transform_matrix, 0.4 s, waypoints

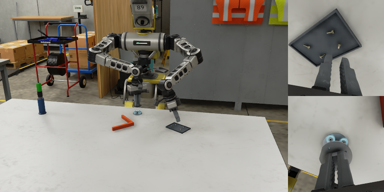R 390 31 66, 0 -1 -100, 64 -76 1, 7. L 526 294 45, -5 34 -94, -99 -17 0, 15. Base. Camera 2005 431 697, -92 -20 -33, -21 98 -1
right matrix: 0.765 0.644 0.004 0.390 0.644 -0.765 -0.006 0.031 -0.001 0.007 -1.000 0.066; gripper: 0.007
left matrix: 0.162 -0.985 -0.055 0.526 -0.925 -0.171 0.340 0.294 -0.344 -0.004 -0.939 0.045; gripper: 0.015
base: 0.000 0.000 0.000

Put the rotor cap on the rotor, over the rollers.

right matrix: 0.764 0.645 0.005 0.390 0.645 -0.764 -0.004 0.032 0.001 0.007 -1.000 0.059; gripper: 0.000
left matrix: 0.162 -0.985 -0.055 0.526 -0.925 -0.171 0.340 0.294 -0.344 -0.005 -0.939 0.046
